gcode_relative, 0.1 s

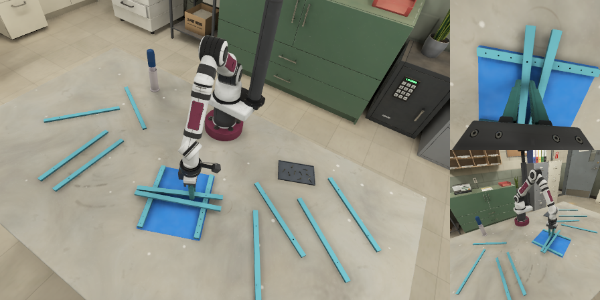R 371 105 25, -1 3 -100, 88 47 0, 17. Camera 809 435 902, -59 -30 -75, -54 84 9

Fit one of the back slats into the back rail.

G91 G1 X0.0 Y0.0 Z0.0 A0.0 B0.0 C0.0 S0.0
